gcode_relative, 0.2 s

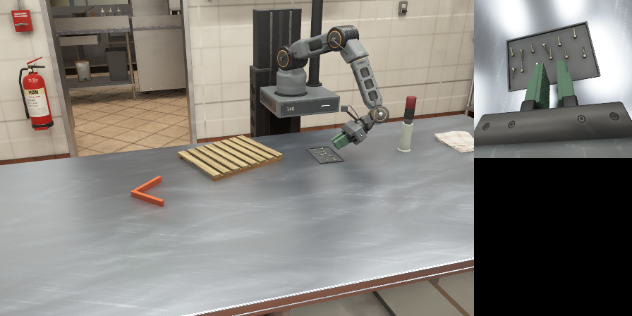R 512 18 44, -7 -84 -54, -100 9 -1, 14. Base. Camera 1879 -716 638, -89 22 -40, 25 97 -2

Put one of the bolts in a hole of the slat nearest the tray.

G91 G1 X0.0 Y-0.4 Z-6.3
